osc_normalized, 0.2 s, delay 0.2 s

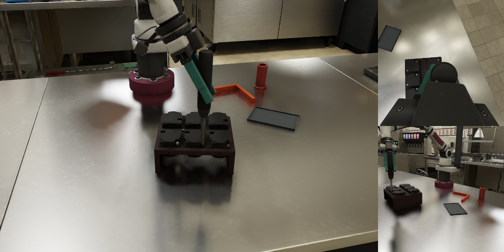R 554 61 216, 21 45 -87, 91 -41 2, 30. Camera 1201 -133 531, -84 19 -51, 22 98 1

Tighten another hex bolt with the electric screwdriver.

[-0.001, 0.000, -0.011, 0.000, 0.000, 0.000, 0.99]
